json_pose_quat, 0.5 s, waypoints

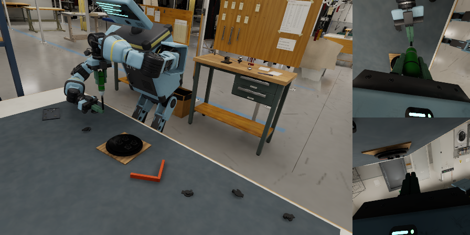R 441 77 870, -25 94 -22, -97 -26 -1, 2. L 440 88 1052, -1 0 -100, -100 9 1, 33. Base. Camera 1107 1060 1466, -73 -50 -47, -61 79 10
{"right": {"position": [0.441, 0.077, 0.870], "rotation": [0.384, -0.620, 0.473, 0.494], "gripper": 0.002}, "left": {"position": [0.440, 0.088, 1.052], "rotation": [0.003, 0.676, -0.737, -0.005], "gripper": 0.033}, "base": [0.000, 0.000, 0.000]}

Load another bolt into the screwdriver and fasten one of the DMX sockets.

{"right": {"position": [0.441, 0.078, 0.871], "rotation": [0.382, -0.625, 0.475, 0.488], "gripper": 0.000}, "left": {"position": [0.440, 0.087, 1.053], "rotation": [0.006, 0.720, -0.694, -0.003], "gripper": 0.000}}
